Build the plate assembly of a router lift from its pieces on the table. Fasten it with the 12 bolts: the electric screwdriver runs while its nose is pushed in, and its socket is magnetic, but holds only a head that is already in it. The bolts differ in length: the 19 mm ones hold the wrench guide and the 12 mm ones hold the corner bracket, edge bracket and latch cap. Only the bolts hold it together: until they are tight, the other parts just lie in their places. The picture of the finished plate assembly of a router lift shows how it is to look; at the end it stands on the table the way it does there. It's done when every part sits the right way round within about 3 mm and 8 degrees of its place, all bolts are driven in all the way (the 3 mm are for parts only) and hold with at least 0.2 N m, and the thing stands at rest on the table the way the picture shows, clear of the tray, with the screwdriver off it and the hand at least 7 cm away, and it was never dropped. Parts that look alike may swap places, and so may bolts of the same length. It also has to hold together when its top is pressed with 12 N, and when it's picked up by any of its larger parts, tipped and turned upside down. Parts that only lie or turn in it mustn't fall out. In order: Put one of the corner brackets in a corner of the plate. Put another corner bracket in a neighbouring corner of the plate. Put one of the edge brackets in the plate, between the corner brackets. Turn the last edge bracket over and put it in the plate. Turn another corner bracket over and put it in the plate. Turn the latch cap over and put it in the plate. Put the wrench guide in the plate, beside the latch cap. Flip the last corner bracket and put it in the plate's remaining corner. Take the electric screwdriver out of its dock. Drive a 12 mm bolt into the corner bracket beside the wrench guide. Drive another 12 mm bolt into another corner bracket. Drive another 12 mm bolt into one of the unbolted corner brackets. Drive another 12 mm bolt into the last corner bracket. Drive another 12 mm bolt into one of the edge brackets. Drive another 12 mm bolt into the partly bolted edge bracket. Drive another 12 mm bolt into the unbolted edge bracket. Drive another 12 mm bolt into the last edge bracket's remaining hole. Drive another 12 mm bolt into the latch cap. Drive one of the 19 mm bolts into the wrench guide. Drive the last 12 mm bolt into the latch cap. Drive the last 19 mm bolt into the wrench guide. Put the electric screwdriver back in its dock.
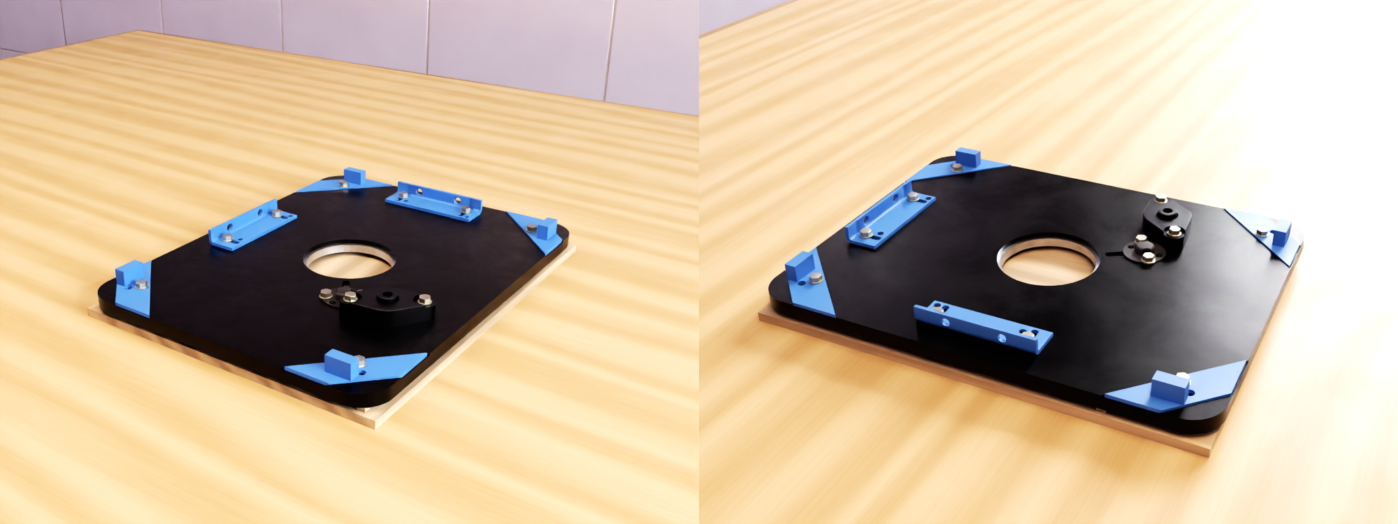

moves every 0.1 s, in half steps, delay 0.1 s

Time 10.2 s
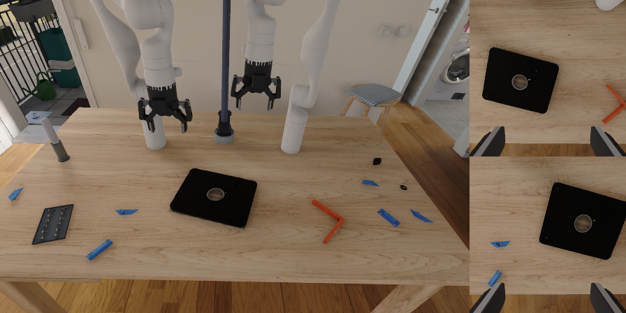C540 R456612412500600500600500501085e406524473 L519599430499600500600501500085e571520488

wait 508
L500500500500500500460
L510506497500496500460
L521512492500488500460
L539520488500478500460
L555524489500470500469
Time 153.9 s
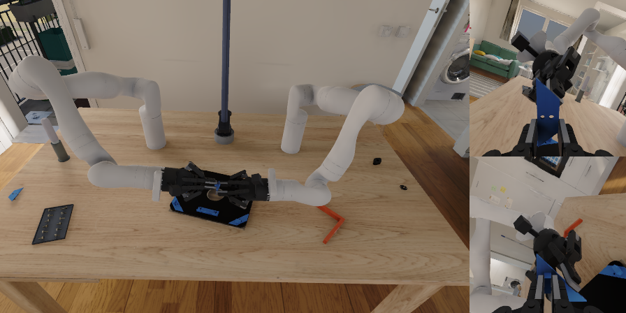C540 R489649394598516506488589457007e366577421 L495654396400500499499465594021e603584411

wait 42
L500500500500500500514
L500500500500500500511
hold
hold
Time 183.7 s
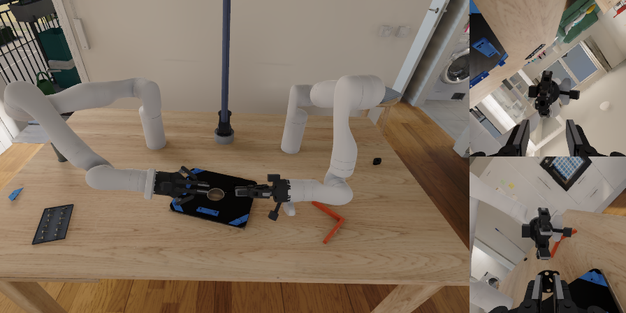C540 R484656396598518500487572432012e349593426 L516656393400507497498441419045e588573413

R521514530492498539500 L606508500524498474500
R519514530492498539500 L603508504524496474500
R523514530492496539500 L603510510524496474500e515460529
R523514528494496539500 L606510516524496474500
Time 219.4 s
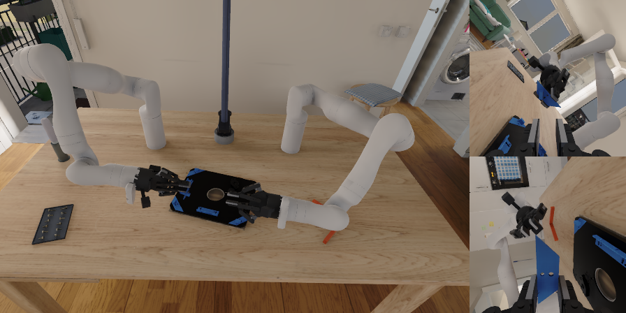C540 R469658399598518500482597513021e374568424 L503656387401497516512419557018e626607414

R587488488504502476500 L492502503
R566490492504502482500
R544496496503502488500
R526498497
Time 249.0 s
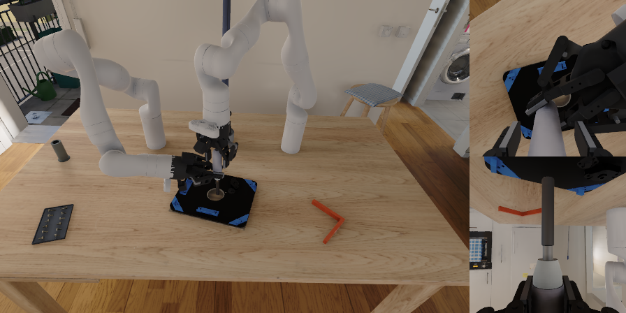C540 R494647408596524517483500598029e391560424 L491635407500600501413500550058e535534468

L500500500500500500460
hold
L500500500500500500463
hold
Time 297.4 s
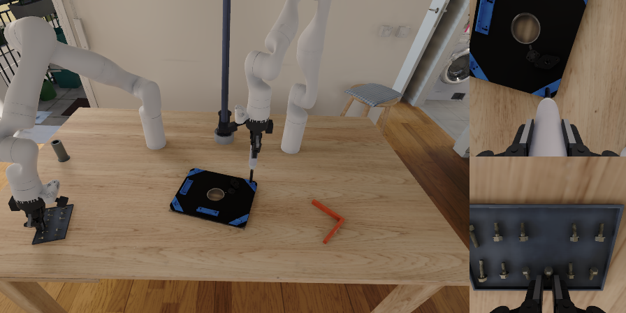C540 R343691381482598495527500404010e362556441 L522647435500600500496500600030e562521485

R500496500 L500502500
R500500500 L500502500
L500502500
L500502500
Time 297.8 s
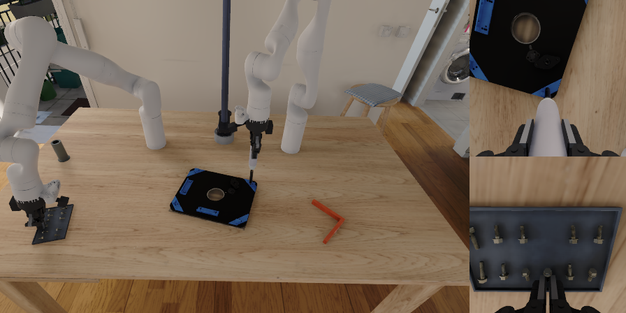C540 R343691381482598495527500404003e363556441 L522648435500600500496500600030e562522485

L500502500
hold
L500500500
hold
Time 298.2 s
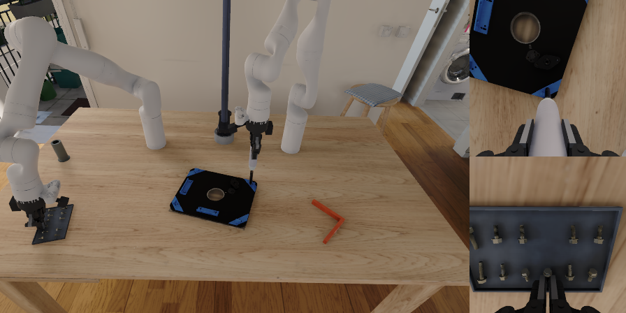C540 R343692381482598495527500404003e363556440 L522649435500600500496500600030e562522484

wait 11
R500494500 L500500500
R500478502 L500502500
R506456503500500496500 L502506500
R523438512499502492500 L502508500
R548440519500506484500 L500506500
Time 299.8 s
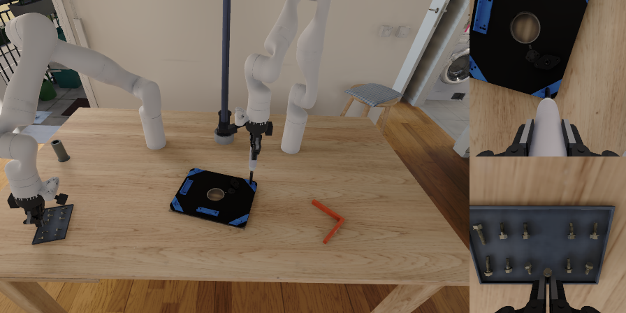C540 R344687382482598495527500404003e363553443 L522649435500600500496500600030e561522484

R577458525500508476500 L500508500
R595480529501508468500
R602488532499510466500 L500508502
R600490537501510464500
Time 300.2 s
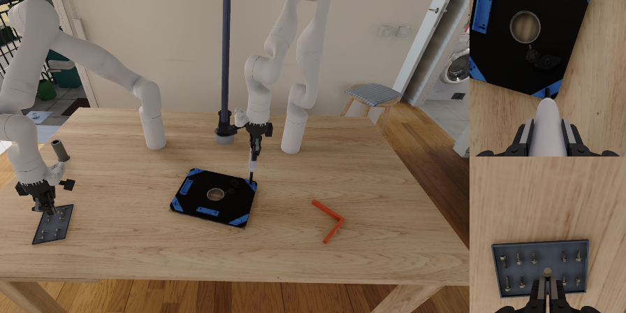C540 R358678386497600495522495403003e362547452 L522650435500600501496499600030e561522483

R600492539501510464500 L500508502
R600494541501510464500
R602494538501510464500
R602492538503508464500 L500508502
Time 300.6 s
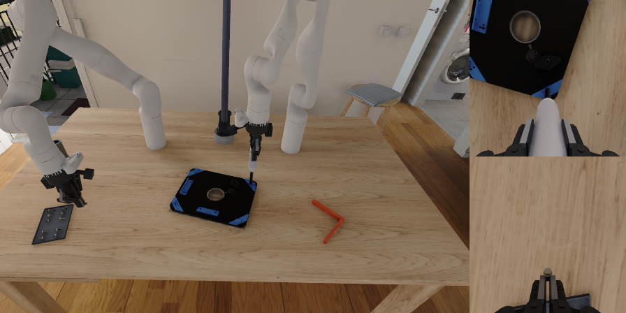C540 R379676394521598494513491401003e357546459 L522650435501600500496500600030e561522483

R602492538505508463500
R600492541505508463500 L500508500
R600490541504510461500 L500508502
R600488541504508463500 L500508502
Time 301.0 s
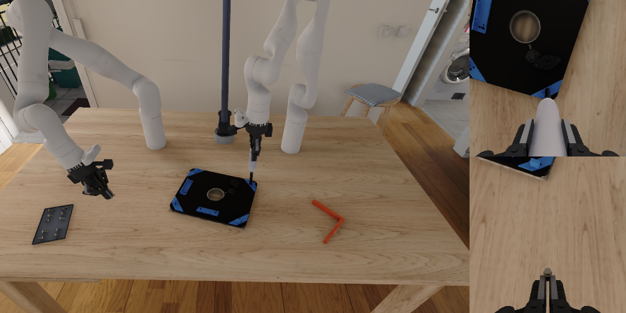C540 R403673403546588494504492400003e348550465 L522651435501600501496499600030e561522483

R602486540504508463500 L500508502
R602486538505508463500 L500508500
R596486537507508465500
R583486532505506469500 L500510502
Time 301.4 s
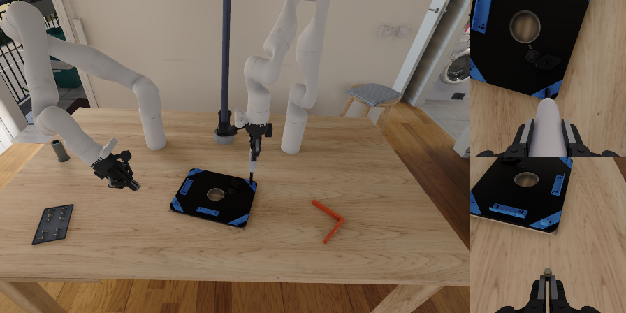C540 R422671410564576494497494400003e341556466 L522651435501600501496499600030e561522483

R565488524504506476500
R544494516502504482500
R527498509503502488500
R517500506 L500510502
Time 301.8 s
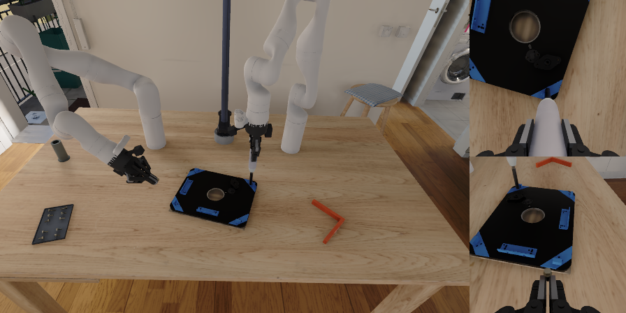C540 R435668415576565493493498400003e333565465 L522651435501600500496500600030e560522483

R510500503
R506500501500500498500
L500510502
hold
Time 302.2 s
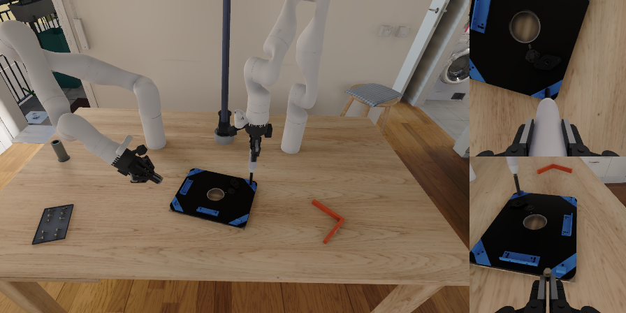C540 R438668416578562494492500400003e332568464 L522651435501600500496500600030e560522483

hold
L500510504
hold
hold
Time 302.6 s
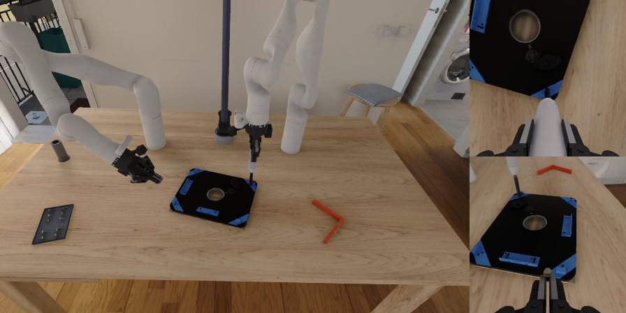C540 R438668416578562494492500400003e332568464 L522652435501600500496500600030e560522483

L500510502
hold
L500512502
hold
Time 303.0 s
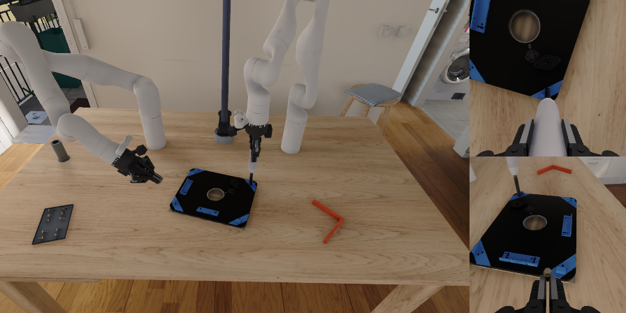C540 R438668416578562494492500400003e332568464 L522652435501600500496500600030e560522483

hold
hold
L502512500
hold
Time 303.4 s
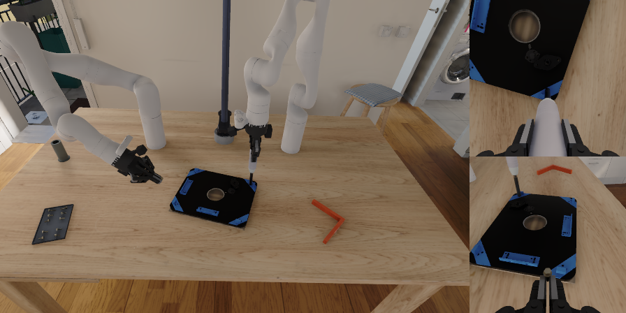C540 R438668416578562494492500400003e332568464 L522652435501600500496500600030e560522483

hold
L502508502
L502498502
L502486502
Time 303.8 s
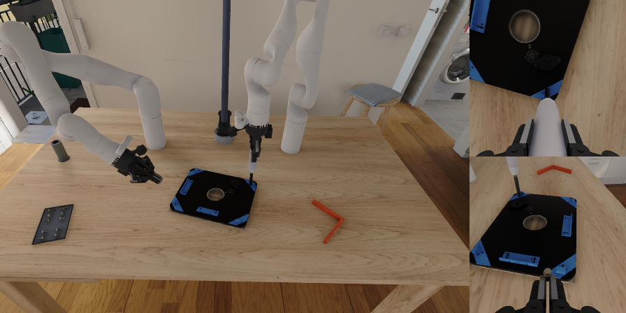C540 R438668416578562494492500400003e332568464 L522652435500600501496499600030e560522482

L502474502
L500460502
L498452500500500500500
L498456500
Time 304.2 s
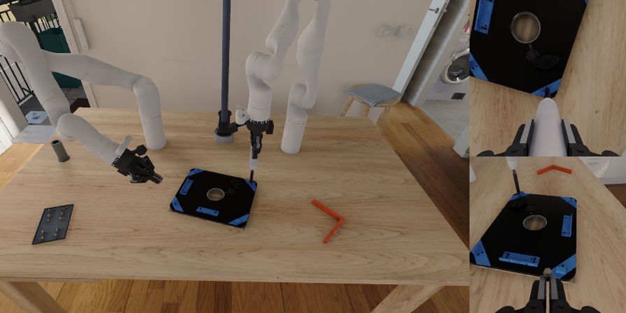C540 R438668416578562494492500400003e332568464 L523647436500600500496500600030e563521485

L498466498
L498478498
hold
hold
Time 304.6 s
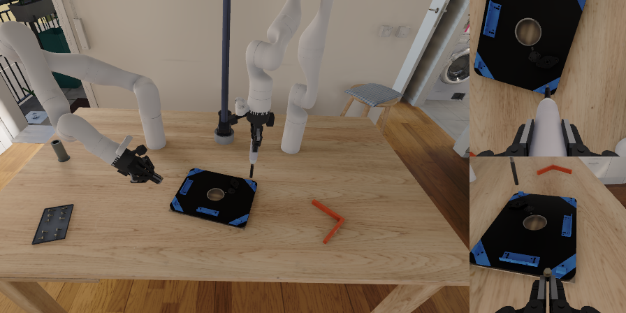C540 R438668416578562494492500400003e332568464 L522640436500600500496500600030e565521488

hold
hold
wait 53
L494496497
L481492494500502502500
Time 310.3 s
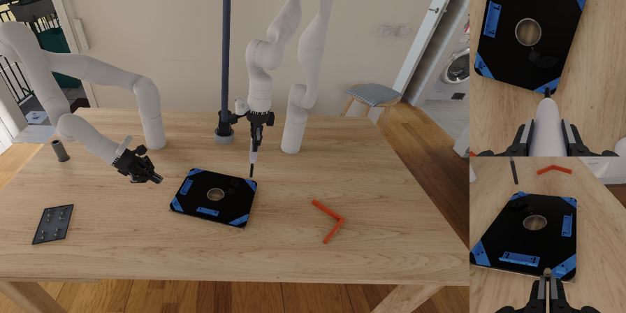C540 R438668416578562494492500400003e332568464 L522640435500600500496500600030e565520488

L459486488500504504500
L438478480501506506500
L421472473499508508500
L413468474499510510500
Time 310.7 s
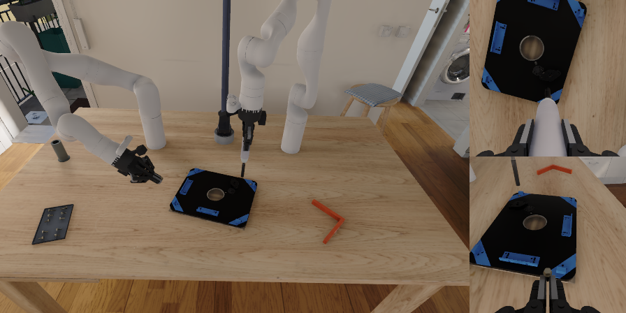C540 R438668416578562494492500400003e332568464 L512636432497600500499500600030e563521486

L407468475499510512500
L405470473499510512500
L405472475501510510500
L403470477499510510500
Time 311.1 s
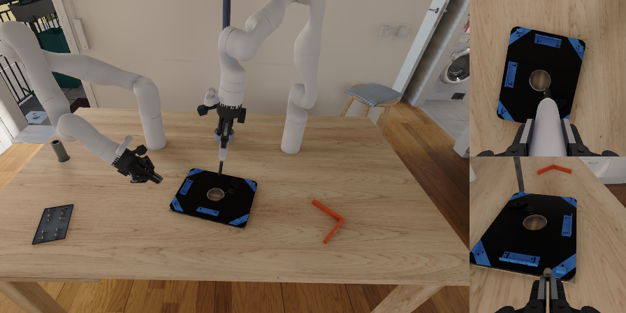C540 R438668416578562494492500400003e332568464 L493630427489599500507500600030e556524479

L403470477499508512500
L403474475499508512500e455522470
L405476469499508512500
L403472473499510512500
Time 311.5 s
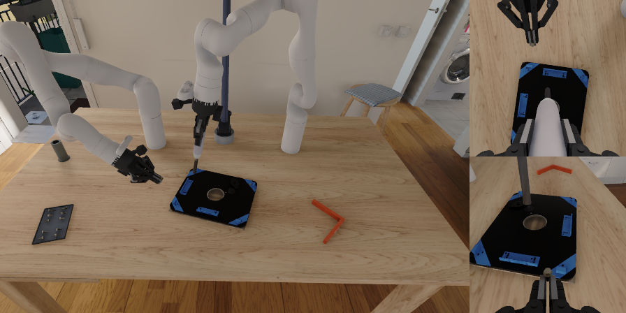C540 R438668416578562494492500400003e332568464 L473624422482598501513501599030e547528472

L409474477497510510500
L422488481499508508500
L442504485499504506500
L467516491
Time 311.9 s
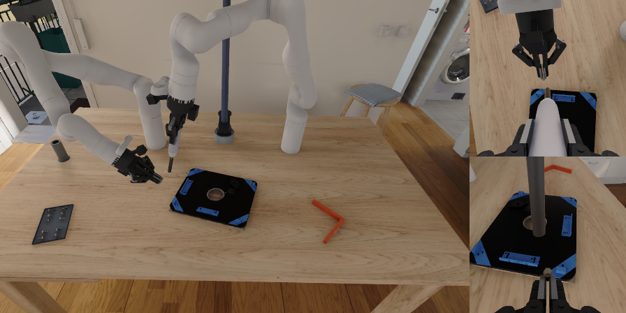C540 R438668416578562494492500400003e332568464 L454621417476597502519503598030e535536463

L486516497498500504500
L494512499
L498506498
L498500498
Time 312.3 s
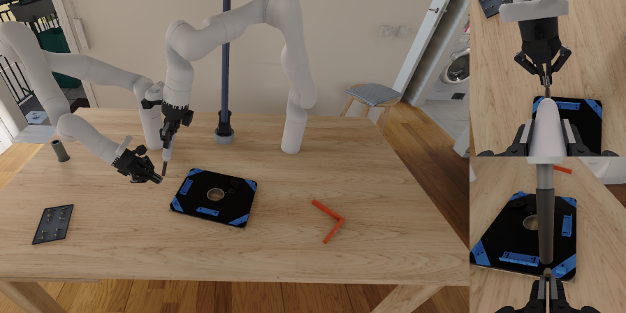C540 R438668416578562494492500400003e332568464 L452624416474597501519504598030e535537462

hold
hold
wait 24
L500500500
L498504500
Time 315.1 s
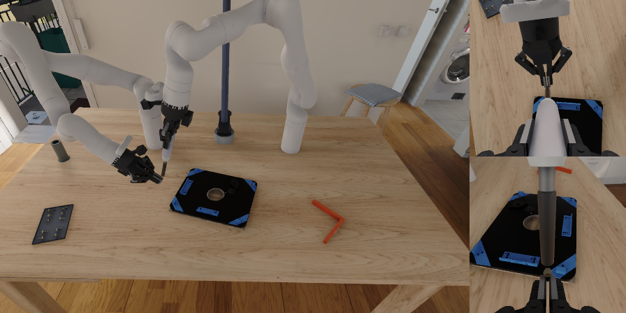C540 R438668416578562494492500400003e332568464 L452624416474597501519504598030e534537462

L498508500
L498508500
L498506500
L498504500
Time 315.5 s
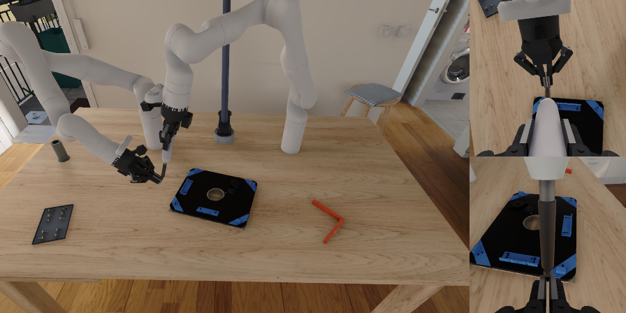C540 R438668416578562494492500400003e332568464 L451626416474597501519504598030e534537462

L498504500
L498502500
L498502500
L498502500
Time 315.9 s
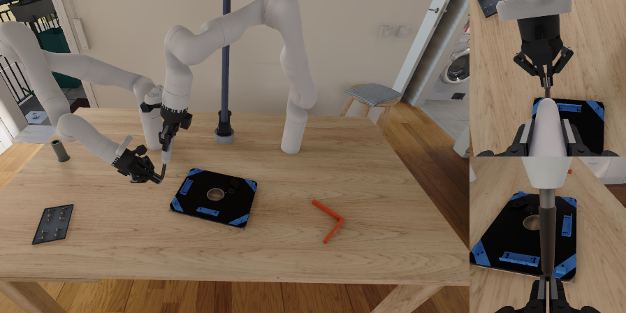C540 R438668416578562494492500400003e332568464 L451627416474597501519504598030e534538462

L498502500
L498502500
L498502500
L498504500
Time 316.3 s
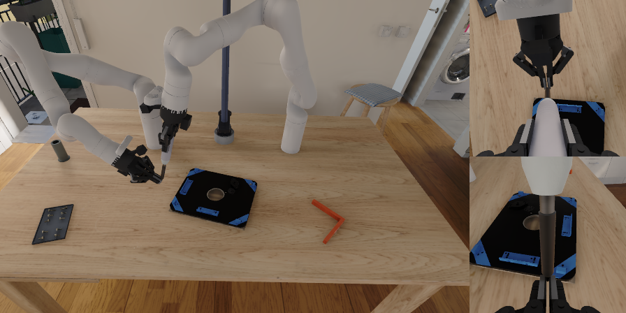C540 R438668416578562494492500400003e332568464 L450628416475597501519504598030e533538462

hold
hold
hold
hold
hold
hold
hold
hold
hold
hold
R500498500
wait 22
R500500500500500500514
R500500500500500500507
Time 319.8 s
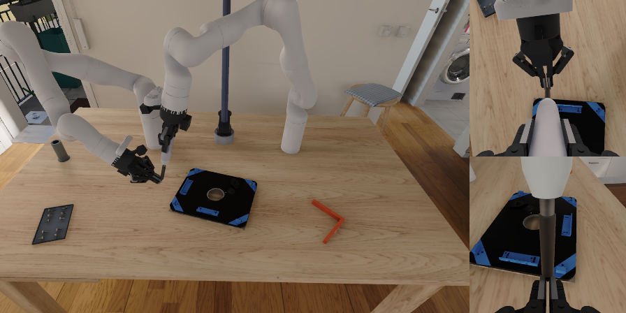C540 R438668416578562494492500400003e332568464 L450628416474597501519504598030e533538462

hold
R500500500
hold
hold
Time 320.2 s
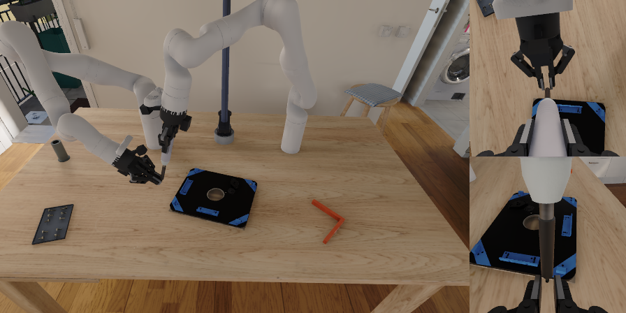C540 R438668416578562494492500400013e332568464 L450628416474597501519504598030e533538461

R494496501 L502492500
R482488502 L508478497
R464478497498500502500e505472532 L523472492500496498500
R441472494499498506500 L550482477502490496500
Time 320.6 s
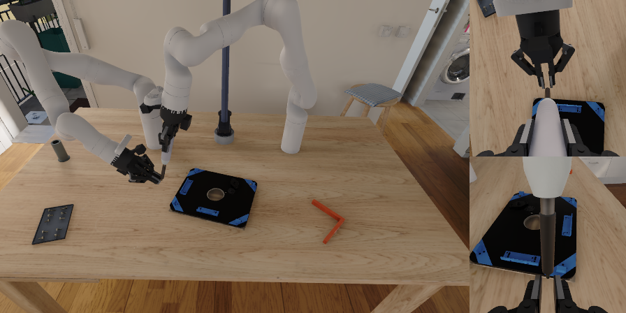C540 R437667417578562494492500400013e332567466 L451627416474597501519504598030e534538462

R422478485497496514500 L575502467503486492500
R414496478494494525500 L595514463503482490500
R411512472493490531500 L597518467503480488500
R407516469493488535500 L595520469501480486500
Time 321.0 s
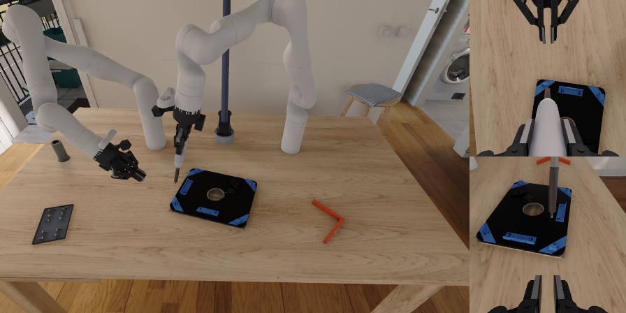C540 R422663414572569493495496400013e336557474 L465626410479598501510502600030e539535462

R402516467493488535500 L593518467501480488500
R404516467492488537500 L593522463503480488500e514496499
R402518467494490537500 L598526456503478486500
R404520467494488537500 L599522460503480486500
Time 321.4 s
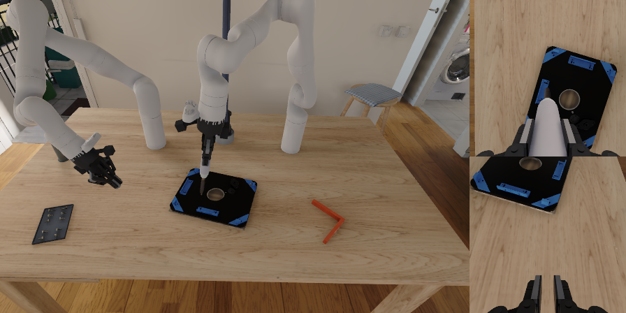C540 R402667408554584494504490401013e344550473 L485630403488599499495500600030e544533462

R401522469496488537497 L597520463501480488500
R404520467496488537500 L591524465501482490500
R404518465496488539500 L574534473501484490500
R404518465498486538500 L545544484
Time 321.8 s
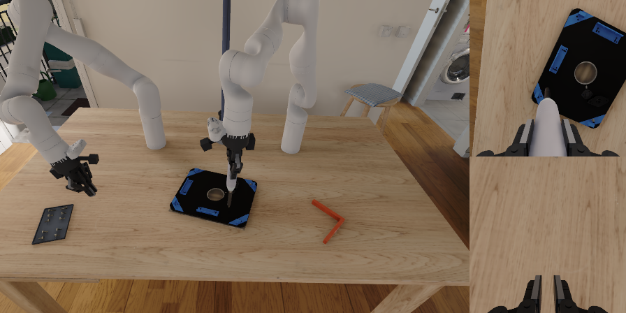C540 R382671401532595494515489402009e350546469 L505636395497600500480500598030e547534459

R404518465497486536500 L520544494502496496500
R402518465497486536500 L506536499
R404518465499488536500 L500522500
R408518465500488538500 L498510498
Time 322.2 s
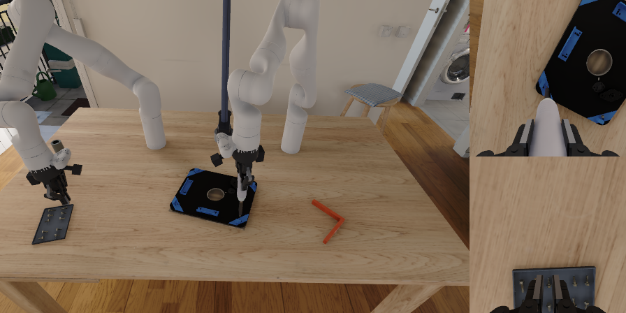C540 R359675393504600494529493404010e356546460 L511645393500600501476500597030e546536456

R418524466499488534500 L500506500
R439538472498490524500 L500504500
R462548484500494516500
R485550493
